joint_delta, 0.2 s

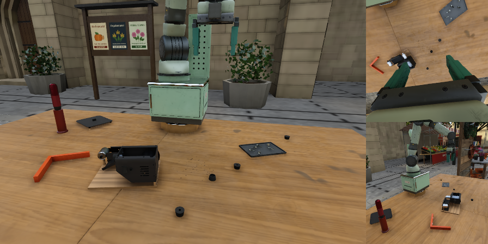R joints -33 10 0 114 0 57 33, 327 182 365, 0 0 -100, 0 100 0, 94. Camera 934 229 353, -92 -21 -32, -22 97 0

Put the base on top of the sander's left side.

R505508497499502498496500
